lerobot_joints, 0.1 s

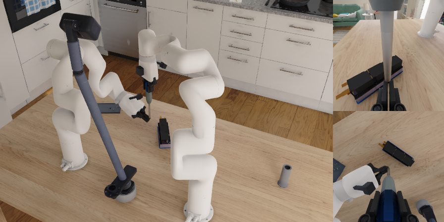R joints 29 14 26 87 -6 80 80, 399 94 315, 0 0 -100, -42 -91 0, 29. L joints 0 8 3 144 75 68 -151, 401 120 113, -8 -90 -44, -100 8 0, 2. Camera -847 -647 1240, 71 37 -60, 46 -89 0
{"right_j1.pos": 28.7, "right_j2.pos": 13.8, "right_j3.pos": 26.5, "right_j4.pos": 86.9, "right_j5.pos": -6.0, "right_j6.pos": 80.4, "right_j7.pos": 80.4, "right_grip.pos": 32, "left_j1.pos": 0.0, "left_j2.pos": 8.5, "left_j3.pos": 2.6, "left_j4.pos": 144.4, "left_j5.pos": 75.3, "left_j6.pos": 67.9, "left_j7.pos": -150.5, "left_grip.pos": 2}

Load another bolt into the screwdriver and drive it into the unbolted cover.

{"right_j1.pos": 28.6, "right_j2.pos": 13.7, "right_j3.pos": 26.5, "right_j4.pos": 87.0, "right_j5.pos": -6.0, "right_j6.pos": 80.4, "right_j7.pos": 79.8, "right_grip.pos": 0, "left_j1.pos": 0.0, "left_j2.pos": 8.2, "left_j3.pos": 2.6, "left_j4.pos": 144.4, "left_j5.pos": 75.2, "left_j6.pos": 68.0, "left_j7.pos": -150.3, "left_grip.pos": 0}
